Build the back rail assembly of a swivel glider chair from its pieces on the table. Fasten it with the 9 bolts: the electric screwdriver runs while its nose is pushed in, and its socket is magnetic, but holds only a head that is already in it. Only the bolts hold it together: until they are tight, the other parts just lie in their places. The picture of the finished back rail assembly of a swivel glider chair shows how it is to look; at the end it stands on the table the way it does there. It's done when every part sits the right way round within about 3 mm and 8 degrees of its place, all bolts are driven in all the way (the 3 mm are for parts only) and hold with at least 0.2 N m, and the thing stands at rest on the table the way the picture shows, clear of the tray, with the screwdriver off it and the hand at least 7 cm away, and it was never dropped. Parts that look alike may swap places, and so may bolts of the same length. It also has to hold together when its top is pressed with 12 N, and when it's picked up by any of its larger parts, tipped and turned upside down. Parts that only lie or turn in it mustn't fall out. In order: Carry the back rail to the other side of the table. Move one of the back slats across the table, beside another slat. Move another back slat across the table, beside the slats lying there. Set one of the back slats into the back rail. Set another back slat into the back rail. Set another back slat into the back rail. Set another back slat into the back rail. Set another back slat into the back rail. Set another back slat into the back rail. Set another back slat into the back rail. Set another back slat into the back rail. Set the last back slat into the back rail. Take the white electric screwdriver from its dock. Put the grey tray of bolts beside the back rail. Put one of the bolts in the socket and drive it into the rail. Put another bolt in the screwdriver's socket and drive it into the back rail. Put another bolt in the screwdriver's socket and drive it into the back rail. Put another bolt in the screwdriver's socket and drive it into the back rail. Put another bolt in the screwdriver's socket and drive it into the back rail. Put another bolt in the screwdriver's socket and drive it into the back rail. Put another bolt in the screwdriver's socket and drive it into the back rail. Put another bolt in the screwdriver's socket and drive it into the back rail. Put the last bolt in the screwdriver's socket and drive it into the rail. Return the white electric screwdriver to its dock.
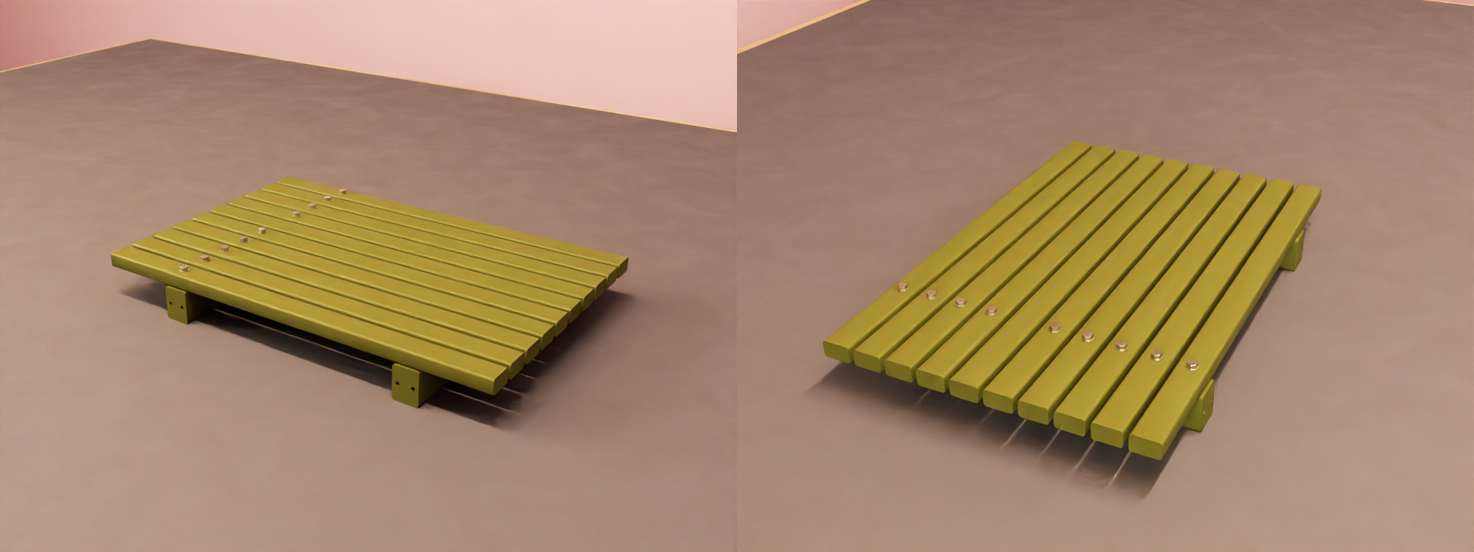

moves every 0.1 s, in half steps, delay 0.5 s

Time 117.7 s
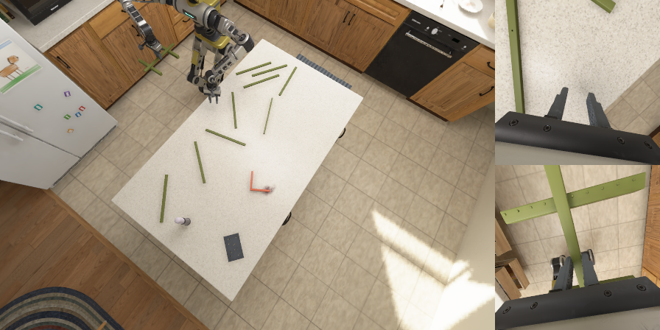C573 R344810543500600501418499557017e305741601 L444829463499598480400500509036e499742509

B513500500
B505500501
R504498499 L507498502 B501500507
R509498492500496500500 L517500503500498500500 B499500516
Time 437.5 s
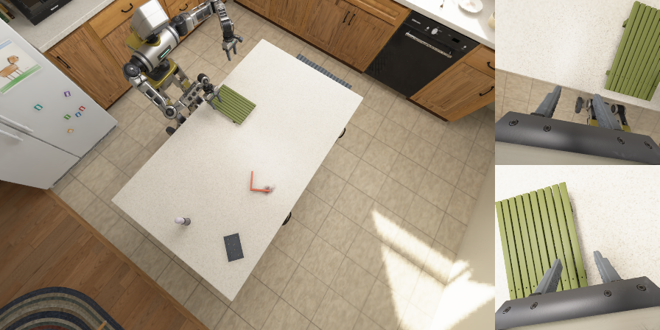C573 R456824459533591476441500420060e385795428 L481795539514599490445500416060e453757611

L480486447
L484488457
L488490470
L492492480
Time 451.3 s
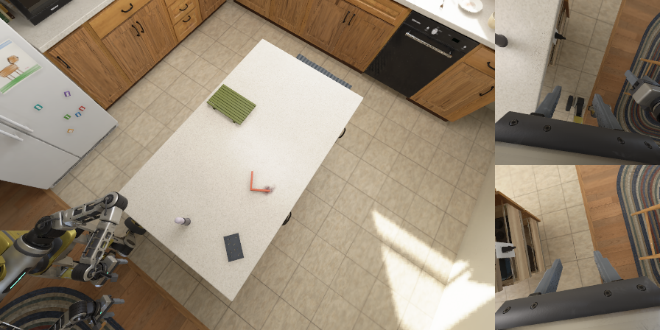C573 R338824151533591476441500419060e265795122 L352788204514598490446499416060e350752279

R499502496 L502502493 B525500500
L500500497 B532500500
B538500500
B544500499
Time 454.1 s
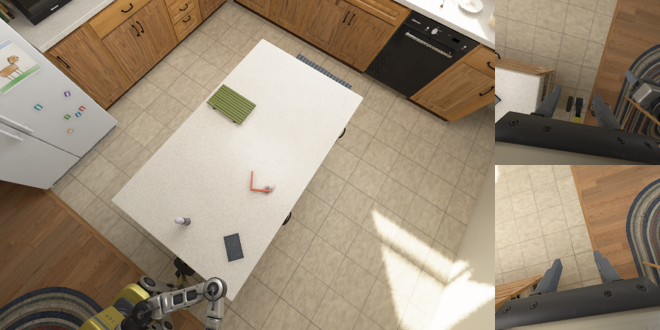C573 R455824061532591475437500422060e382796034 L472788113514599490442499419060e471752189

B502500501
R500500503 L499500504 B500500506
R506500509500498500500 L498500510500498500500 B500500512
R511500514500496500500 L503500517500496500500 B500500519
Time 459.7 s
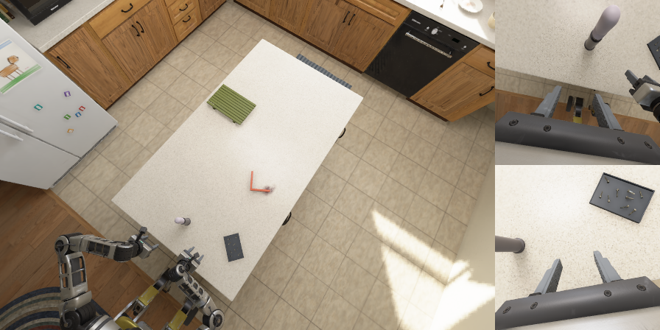C573 R437824219525591532578500438060e465795147 L385788235510599514581500442060e310752235

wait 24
R500500500500500500540 L500500500500500500510
R517500503497492500540 L507498513497510503500
R544498505493478501530 L518492533496526507500
R569496508491466503500 L530486549493540510500
R582496510489458503500 L542480557491548511500
R588496513489456503500 L544482560490552513500
R590494515489454503500 L549488559490554513500e576474504
R590494515489454503500 L552494553493542510500
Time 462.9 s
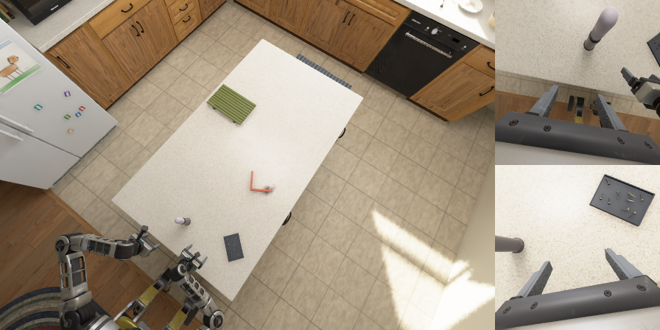C573 R439823219524592532581499441110e466795146 L386787237510599512578500437070e311752235

R589496511487454501500 L553494546499520504500e569478497
R583496508487458501500 L549498536501506501500
R575496505490462501500 L546502528
R562498504491466503500 L539506518
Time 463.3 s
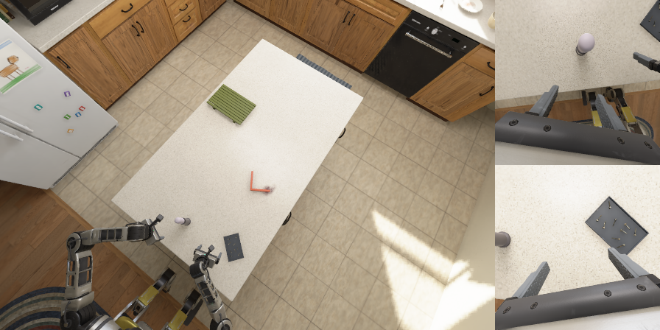C573 R457823221512595529595497470110e475790141 L394784249503600501550499413070e323751237

R554498504493472501500 L530506510
R542498503494478500500 L517504506
R530498505496484499500
R517500503499490499500
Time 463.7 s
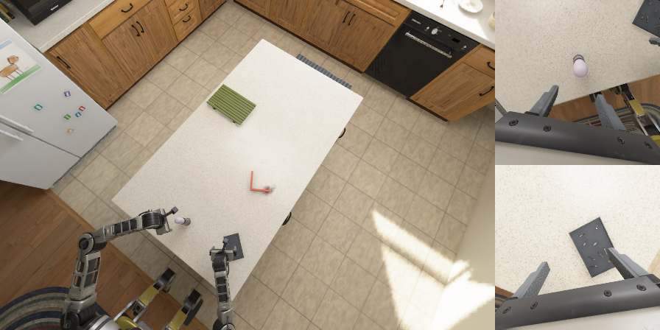C573 R478821224500598522600498506110e479781141 L407783259500600499537499407070e341746236

R506500500 L500500500
hold
hold
hold
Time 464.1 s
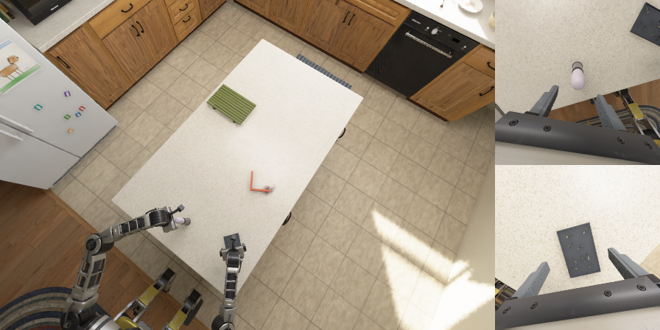C573 R487821225496598517598500522110e478777144 L411784261500600499537499407070e346746236

hold
hold
hold
hold
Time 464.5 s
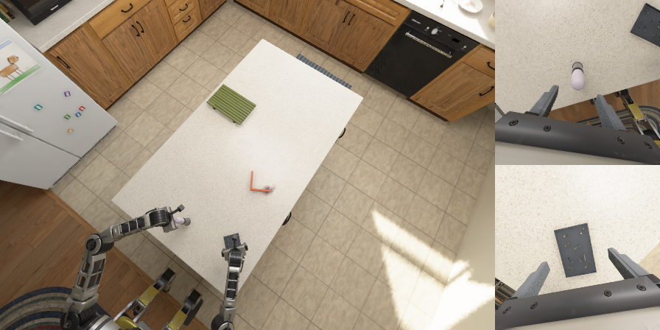C573 R488821225496598517597500525110e477776145 L411784261500600499537499407070e346746236

L500504500500500500486
L506528500
L510560502
L507580502
L501584501
L499574501501500499500e490528504
L500560500
L501542501
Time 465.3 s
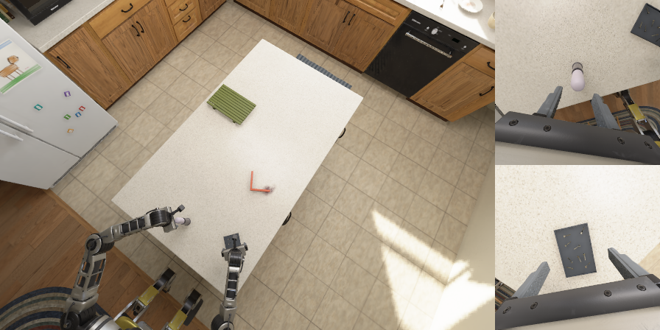C573 R488821225496598517597500525110e477776145 L411786261500600499537499407056e346748236

L501532501
L501518501
hold
hold
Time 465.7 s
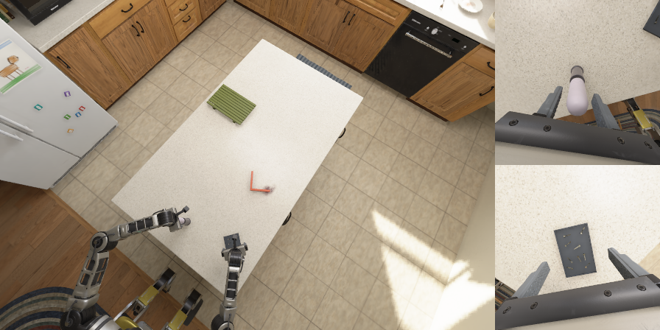C573 R488821225496598517597500525110e477777145 L412805261500600500537500407056e344757237

L500500500500500500460
L500500500500500500460
L500500500500500500460
L500500500500500500490
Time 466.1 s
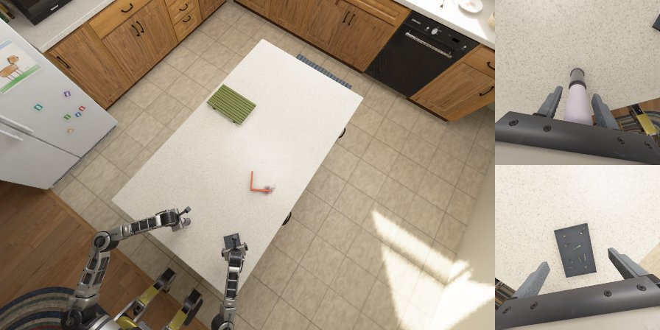C573 R488821225496598517597500525110e477777145 L413811261501600500537500407056e344759237

L500500500500500500490
L500500500500500500490
hold
hold
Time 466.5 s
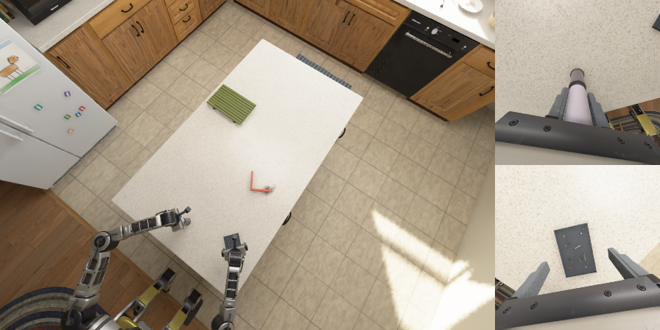C573 R488821225496598517597500525110e477777145 L413811261501600500537500407034e344759237

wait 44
R500508500 L500492500
R497532494 L500466500
R494556491499502501500 L501434499
R493566490e496524490 L503410500
R492568491 L501406501
R493560493 L500412503
R494552494 L499424501
R499536499 L497432500
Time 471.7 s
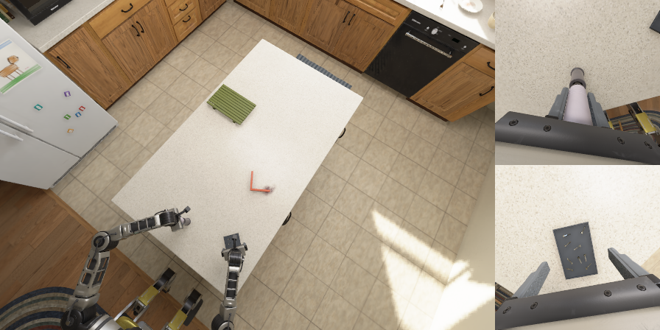C573 R488828224496598517597500524110e477780144 L413804261501600500537500407034e345756237

R500524500500500500460 L497444500
R500510500500500500460 L499460501
R499502499499500499460 L500474500
R499500499500500500490 L501486499
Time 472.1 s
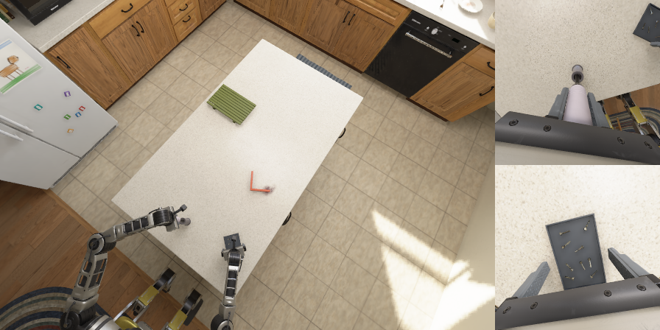C573 R486840223495598517597501524110e476784143 L413787262501600500537500407034e347749236

R499500499500500500490
R499500499500500500490
hold
hold
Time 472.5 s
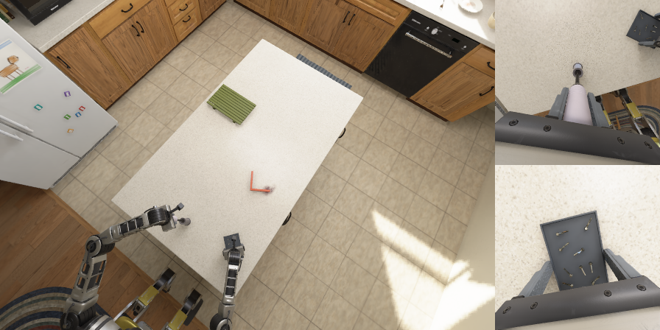C573 R486844223495599517597500524096e475786143 L412777262501600500537499407034e348743235

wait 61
L499498499
R500482500 L486498488500490500500
R500458503 L468498475500476500500e455494508
R499436499501502499500 L454496464500468500500e438484508
R496424487501504499500 L448496458500466500500
R492436472500516500500 L450498457499464501500
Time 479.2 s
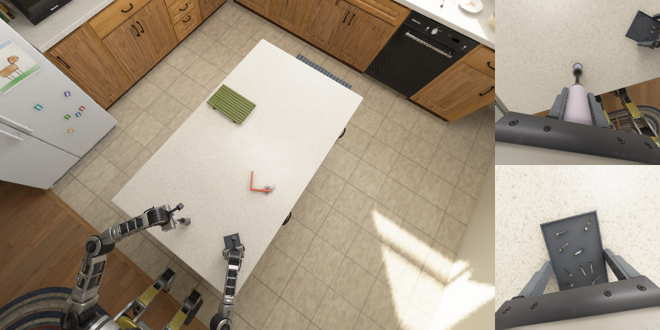C573 R486844223495598517597500524096e475786143 L412776262501600500537500407034e349742234

R486450460501530501500 L448500458497464500500
R482464450503536500500 L451498461499466499500e443498499
R481472440500538500500 L457496464500468500500
R480474433500538500500 L466496471499474501500
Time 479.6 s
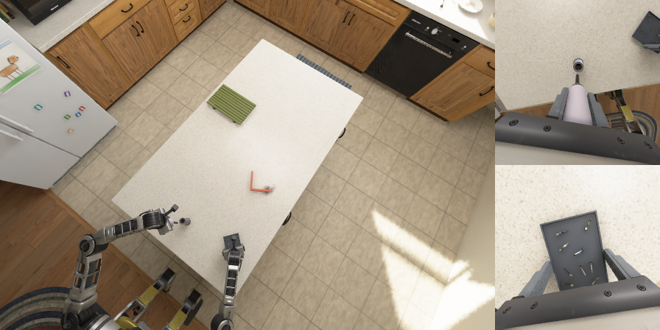C573 R486836222496599516597500523096e478783141 L405776256500600500553500415034e337741236

R481470432500538500500e525504442 L475496480499482501500
R480470433501538501500 L483496488500490500500
R480470433501538501500
R480472436500538500500 L499498499500498500500
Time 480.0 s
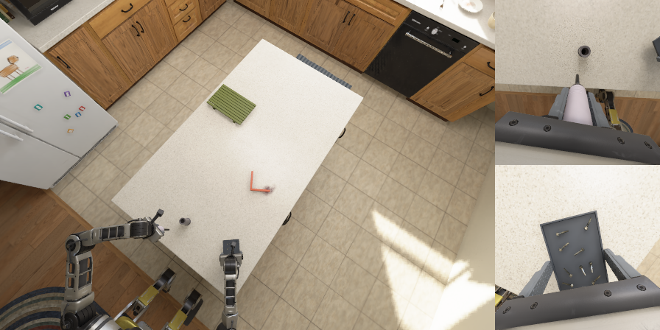C573 R484828214499599517600500504096e482784133 L396776248501600500572500430034e327741236

R478472437500538500500
R477472439500540500500e512486461
R477470439500540500500e518468461
R477468439500538500500e519460459
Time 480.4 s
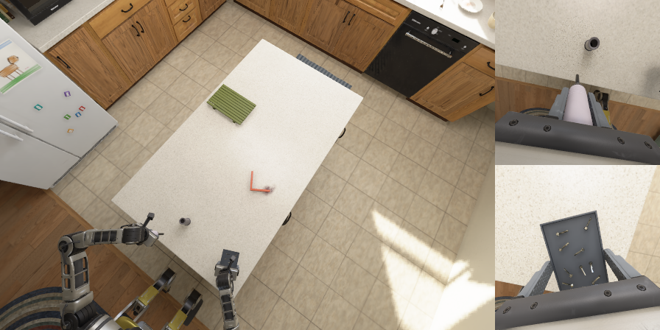C573 R479823200504599517597500475096e487786121 L390776244500600500581500441034e321742236

R477470436501538501500e516464459
R478472440501534501500e515466463
R481476449499530501500e512466472
R486478463500524500500e507470482
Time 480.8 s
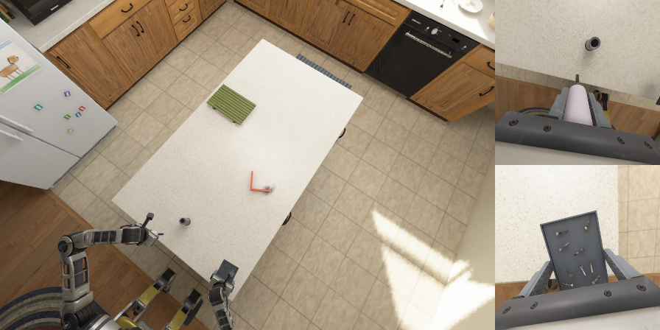C573 R475818186509599514585500448096e490786112 L390776244500600500582500442034e321742236

R489484474500518500500e506478486
R495490486500510500500
R499492496
hold
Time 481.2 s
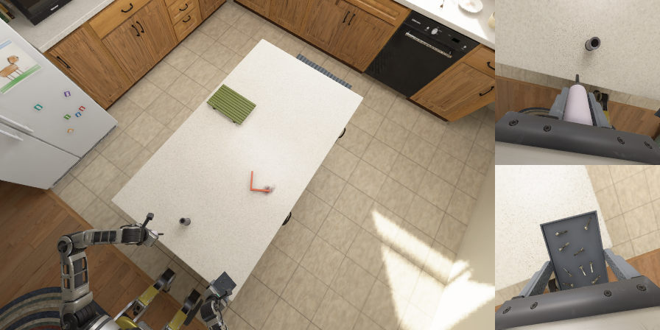C573 R470812171513599511566500425096e494776102 L390776244500600500582500442034e321742236

R499494499500500500500
R500494500
R500494500
hold
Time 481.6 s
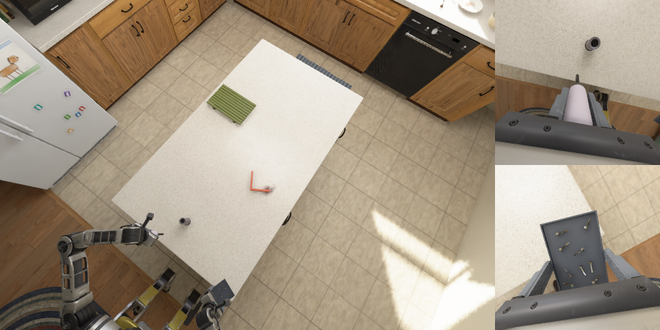C573 R468810166514599509557500418096e494774100 L390776244500600500582500442034e321742236

hold
hold
hold
hold
hold
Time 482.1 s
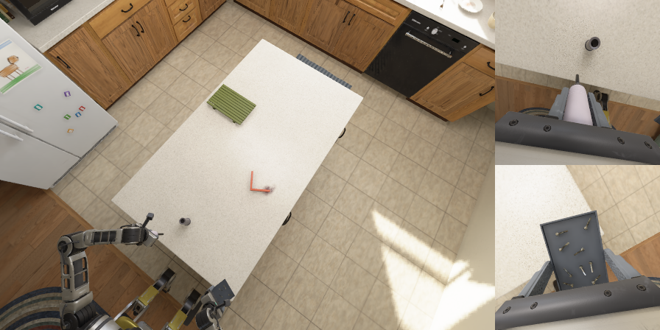C573 R468810166514599509557500418096e494774100 L390776244500600500582500442034e321742236

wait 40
Le496488496
Le492468491
Le490458487
Le492454483
Le493454482
Le496454482
Le499454479
Le500454477
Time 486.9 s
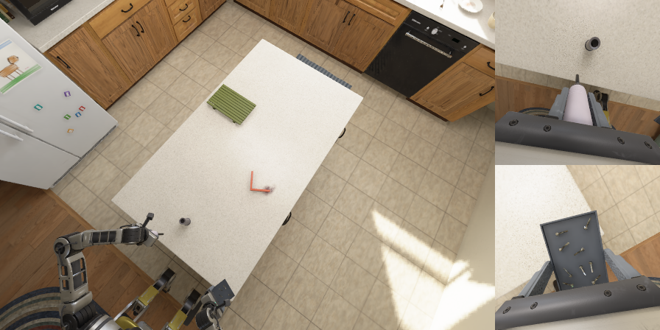C573 R468810166514599509557500418096e494773100 L390776244500600500582500442034e320736234

Le502454476
Le506454475
Le509454472
Le512454469
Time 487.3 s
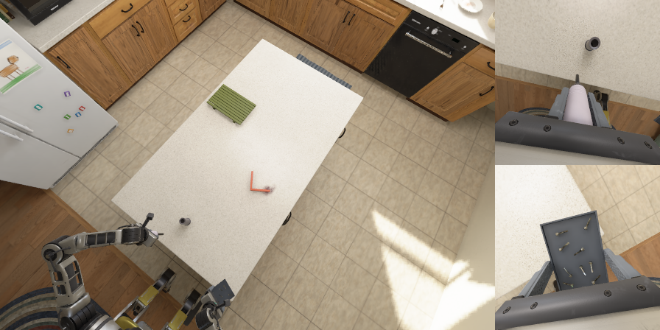C573 R468810166514599509557500418096e494774100 L390776244500600500582500442034e319729231

Le510466476
hold
hold
hold
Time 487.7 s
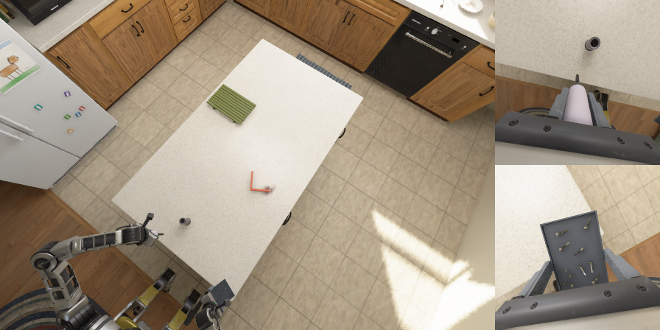C573 R468810166514599509557500418096e494774100 L390776244500600500582500442034e321716224

hold
hold
B500500501
R499494501 L494498500 B500500505
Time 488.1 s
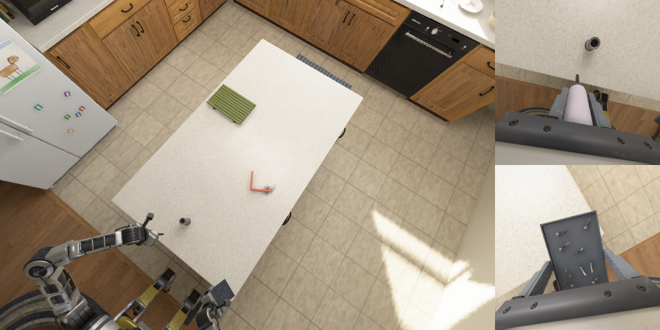C573 R468810166514599509557500418096e494774100 L390776244500600500582500442034e322712221

R496494507501498499500 L490498501500498500500 B500500511
R491494514501496499500 L480498503500496500500 B499500518
R490494518500494500500 L475498502500494500500 B499500525
R488492520500494500500 L473496501500494500500 B499500532
R488492520500494500500 L475496502500494500500 B499500538
R487494518501494499500 L473498501500494500500e477500491 B499500544
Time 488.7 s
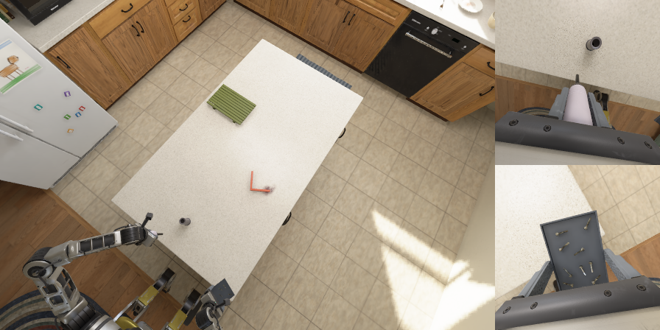C573 R467810168514599510558500419096e495774103 L387776244500600500583500444034e319712221

R486494517501494499500 L473498498500494500500 B499500550
R486494514500494500500 L477498497 B498500555
R487494513500496500500 L479498498500496500500 B498500559
R487494510500496500500 L479498495500494500500 B498500564
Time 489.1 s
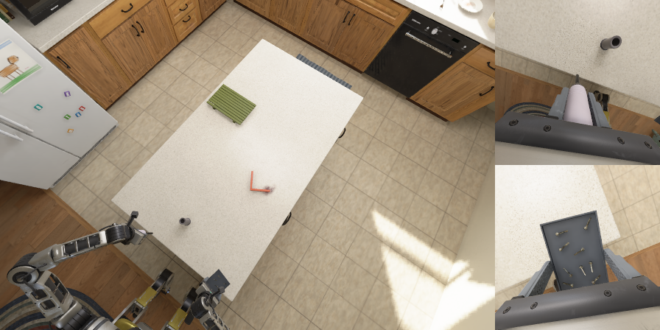C573 R459810181512599511569500428096e495775119 L370776245500600500590500456034e305713214

R489494511501496499500 L480496494 B498500569
R487494510501496499500 L483496494500496500500 B498500572
R487492507500496500500 L485498493500496500500 B498500575
R490492504 L487498493 B498499578
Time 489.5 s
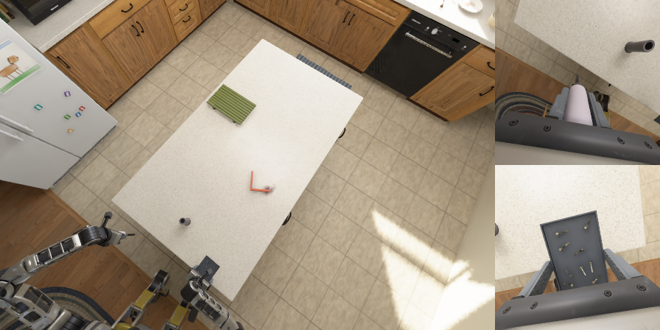C573 R447810196510599513581500441096e492775137 L348776243500600500596500472034e291713204

R490494504500498500500 L489498494500498500500 B498499581
R491494503 L492496494 B497500582
R493494501503498500500 L492496494500498500500 B497500583
R494494500503498500500 B498500583
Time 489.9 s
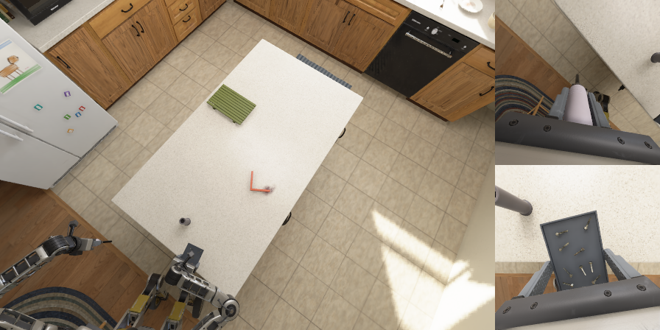C573 R426810212507599516593499463096e484776165 L318776233500600500600500497034e272714183

Re501492501 L499498496 B498500583
B498500583
R500492497500500500500 B497500582
R501492499 L501498501 B497500580
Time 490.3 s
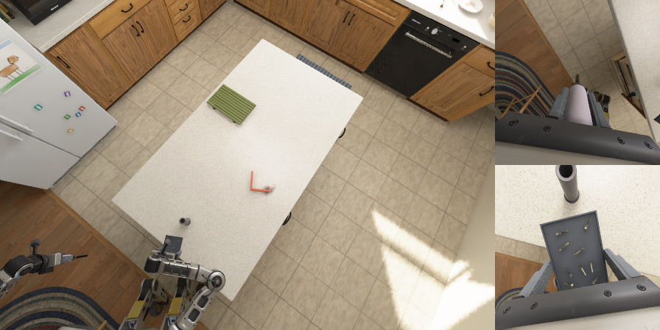C573 R395810223502599517600500491096e462776198 L286776212501600500596500526034e255715146

R504492499 L504498504 B498500578
R508494500501502501500 L506496506 B498499575
R510494502 L506496509501502501500 B498499572
R511494500500504500500 L507496510 B498500568
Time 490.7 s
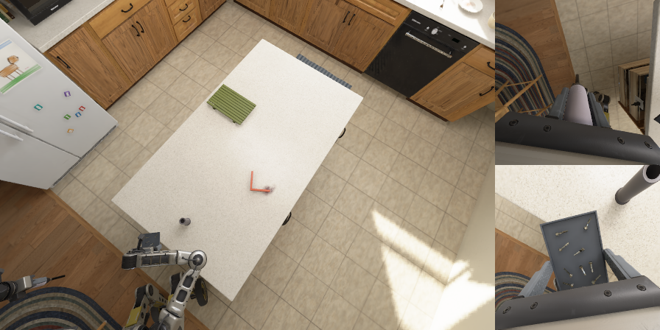C573 R371810226498599517599499514096e445775214 L267776190501600500588500547034e252715123

R511494500 L505498511500504500500 B498500564
R513494502500504500500 L504498513 B498500559
R517494503 L505498514500504500500e505490517 B499500554
R518494505500504500500 L505496517500506500500 B499500548
